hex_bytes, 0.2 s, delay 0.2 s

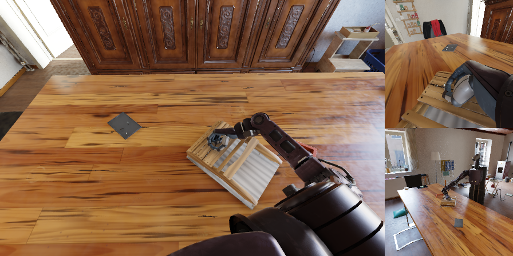R 75 571 325, -48 69 -54, -75 0 66, 0, tips 15 33 90, 16 44 91, 6 37 57, -8 35 50, -18 34 46. Base. Head -24 53. Camera 649, 0 80 60, 100 0 0

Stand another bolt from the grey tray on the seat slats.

7F57FB7FF800800800FFF800800800800800800800800800800800800800800800800800800800800
